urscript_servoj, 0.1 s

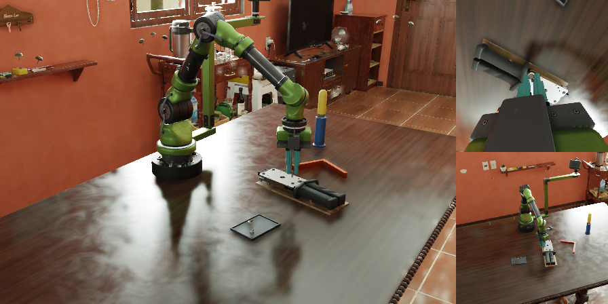R joints 10 25 18 104 -25 60 57, 414 36 97, 1 1 -100, -87 -49 -2, 11. Camera 1021 -1156 658, -54 76 -36, 82 58 1
servoj([0.1767, 0.4422, 0.3165, 1.8196, -0.4313, 1.0436, 0.9889])
rq_move(226)

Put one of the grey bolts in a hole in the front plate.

servoj([0.0496, 0.4254, 0.2971, 1.8674, -0.5417, 0.9582, 1.1058])
rq_move(255)
